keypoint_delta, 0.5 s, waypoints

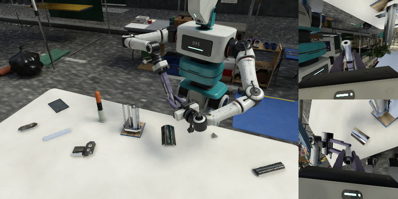R 97 624 959, 33 81 -49, -28 58 77, 29. L 114 659 933, -41 10 91, -90 12 -42, 37. Base. Camera 887, -1 58 82, 100 2 0

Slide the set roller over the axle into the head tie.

R500499500492517522508484477 L507498487484503493514499507
